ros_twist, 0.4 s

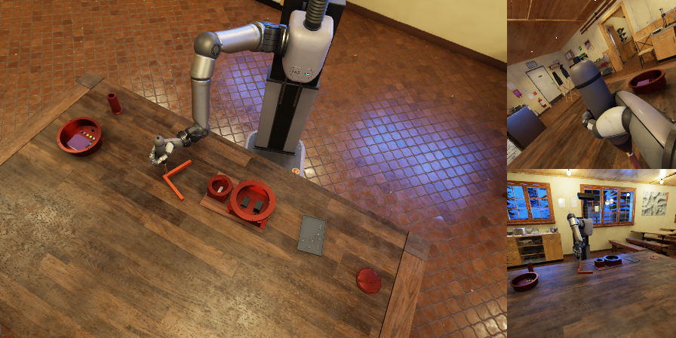R 578 -458 189, 98 -13 -17, -12 -99 1, 0, tips 14 39 101, 18 46 104, 3 47 104, -10 45 102. Base. Camera 1139 -134 1168, -52 1 -85, -14 98 10

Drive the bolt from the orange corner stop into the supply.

twist: {linear: {x: -0.001, y: 0.000, z: 0.002}, angular: {x: 0.00, y: 0.00, z: 0.00}}
gripper: {position: 0.000}
thumb: {thumb_x: 0.000, thumb_y: 0.000, thumb_z: 0.000}
index: {index_x: 0.000, index_y: 0.000, index_z: 0.000}
middle: {middle_x: 0.000, middle_y: 0.000, middle_z: 0.000}
ring: {ring_x: 0.000, ring_y: 0.000, ring_z: 0.000}
cmd_vel: {linear: {x: 0.000, y: 0.000}, angular: {z: 0.000}}
